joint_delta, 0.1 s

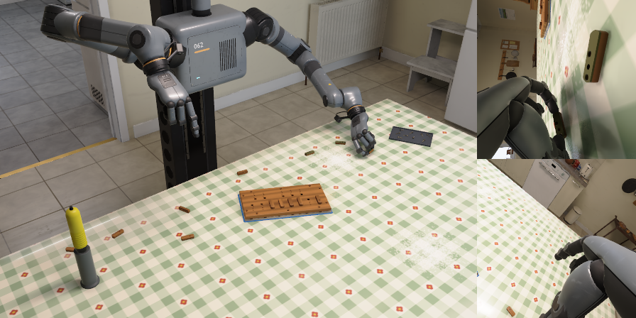R joints 46 122 -31 128 101 -56 37, 504 -360 346, 0 0 -100, 100 0 0, 71, tips 17 -13 122, 29 105 124, 6 44 75, -13 40 67. L joints -14 56 -11 114 47 -21 -51, 549 364 10, 67 26 -70, -47 87 -13, 19, tips 17 -22 107, 26 -70 108, 6 -45 65, -13 -42 58. Torso joints 588. Base. Camera 1477 -869 950, -68 48 -55, 59 81 -2

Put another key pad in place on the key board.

R500499500500499500501501t500500500i500500500m500500500r500500501 L494497500502496501500485t501497499i500503499m500500500r500501501 B500500500
